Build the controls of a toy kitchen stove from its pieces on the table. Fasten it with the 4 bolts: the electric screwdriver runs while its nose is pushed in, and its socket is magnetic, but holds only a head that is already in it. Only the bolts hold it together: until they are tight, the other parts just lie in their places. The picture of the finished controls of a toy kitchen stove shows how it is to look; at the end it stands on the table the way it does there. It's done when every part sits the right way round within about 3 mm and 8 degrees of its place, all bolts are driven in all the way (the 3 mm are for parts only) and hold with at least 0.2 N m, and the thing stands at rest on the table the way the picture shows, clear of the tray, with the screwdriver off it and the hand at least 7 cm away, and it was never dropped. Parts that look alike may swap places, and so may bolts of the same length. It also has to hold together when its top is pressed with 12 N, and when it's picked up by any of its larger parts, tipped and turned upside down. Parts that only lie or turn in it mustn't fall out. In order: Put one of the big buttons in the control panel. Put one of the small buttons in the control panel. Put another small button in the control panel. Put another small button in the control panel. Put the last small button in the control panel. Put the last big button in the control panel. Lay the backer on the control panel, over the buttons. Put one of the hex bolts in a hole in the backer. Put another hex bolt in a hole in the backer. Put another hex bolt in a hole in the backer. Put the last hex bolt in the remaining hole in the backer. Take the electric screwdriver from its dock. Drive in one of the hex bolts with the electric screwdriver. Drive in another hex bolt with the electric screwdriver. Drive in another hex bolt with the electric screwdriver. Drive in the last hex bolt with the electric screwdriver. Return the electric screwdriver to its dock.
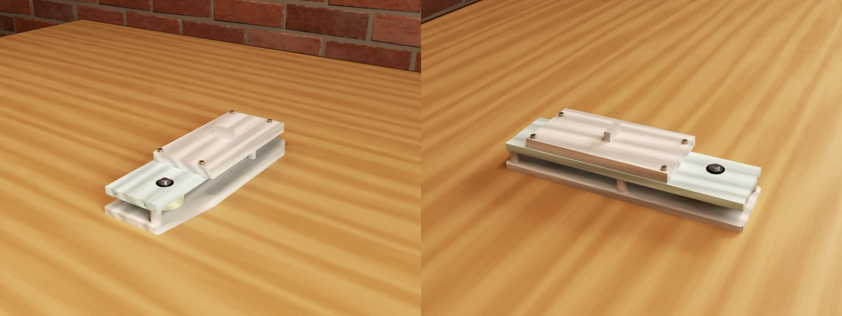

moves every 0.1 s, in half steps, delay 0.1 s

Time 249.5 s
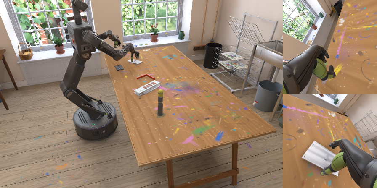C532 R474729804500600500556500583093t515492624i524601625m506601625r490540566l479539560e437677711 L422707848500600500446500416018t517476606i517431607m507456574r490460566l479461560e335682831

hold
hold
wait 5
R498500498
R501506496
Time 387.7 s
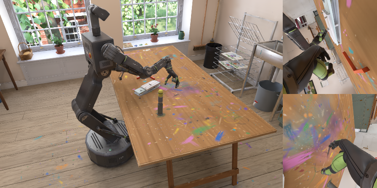C532 R560722639471576442595530492086t515496624i524597625m507598625r490540566l479539559e503674609 L492712687563533570427497568004t518467606i518439608m506456574r490460566l479461559e377700703

L444504555482460512500e469500474
L440506561478452513500
L441508565476448511500
L443508567475446509500
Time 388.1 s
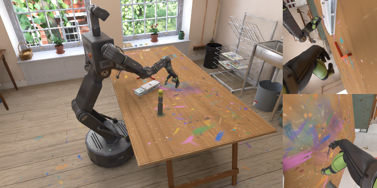C532 R560722639471576442595530492086t515496624i524597625m507598625r490540566l479539559e503674609 L479714700539547579411497545004t518467606i518439608m506456574r490460566l479461559e369700698

L445506567473446507500
L447506566471446504500
L449508564471446502500e510502483
L451508564472446498500e513502508
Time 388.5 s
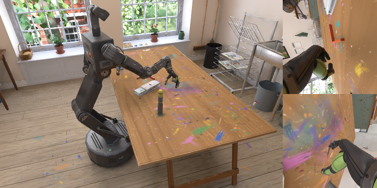C532 R560722639471576442595530492086t515496624i524597625m507598625r490540566l479539559e503674609 L466717714505564576400498508004t518467606i518439608m506456574r490460566l479461559e367700690

L453506564472446496500e513504508
L453506564473446492500e512502518
L455506565473446490500e510500517
L455508565475446489500
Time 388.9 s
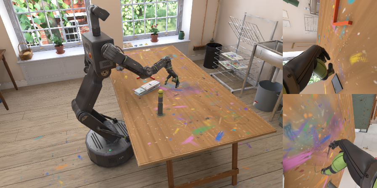C532 R560722639471576442595530492086t515496624i524597625m507598625r490540566l479539559e503674610 L455719727480579558405499469004t518467606i518439608m506456574r490460566l479461559e369701692

L455508563476446485500e508502499
L454508560478448483500e500500514
L456508561480448481500e500500514
L456510561483448480500
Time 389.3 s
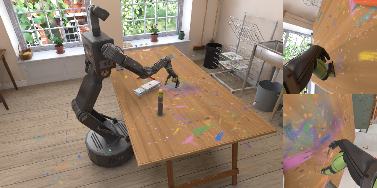C532 R560722639471576442595530492086t515496624i524597625m507598625r490540566l479539559e503674609 L445722740472591532424499435004t518467606i518439608m506456574r490460566l479461559e370700694

L456510559485448478500e500500502
L456510557487448476500e492496511
L456512557489448474500
L459514553491448473500e491496505
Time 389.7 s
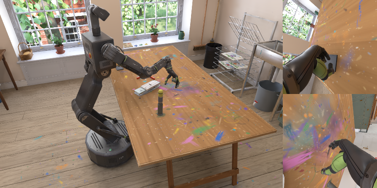C532 R560722639471576442595530492086t515496624i524597625m507598625r490540566l479539559e503674609 L436725753479597510455499411004t518467606i518439608m506456574r490460566l479461559e369700695

L461516549493446473500e492498503
L463516548497448473500e496500497
L468516540499454476500e492498497
L474514531503462480500
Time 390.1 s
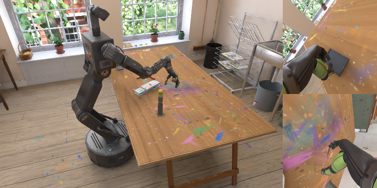C532 R560722639471576442595530492086t515496624i524597625m507598625r490540566l479539559e503674609 L429729764498600500493499400004t518467606i518439608m506456574r490460566l479461559e368700694

L479512523504470484500e499502494
L486510516502478488500e494500501
L488510515501484492500e491496509
L492510511503490494500
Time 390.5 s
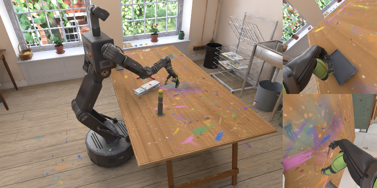C532 R560722639471576442595530492086t515496624i524597625m507598625r490540566l479539559e503674609 L425732770511599501516500401004t518467606i518439608m506456574r490460566l479461559e367700694

L493516507e494498503
L495514505500498500500
L498508502
hold
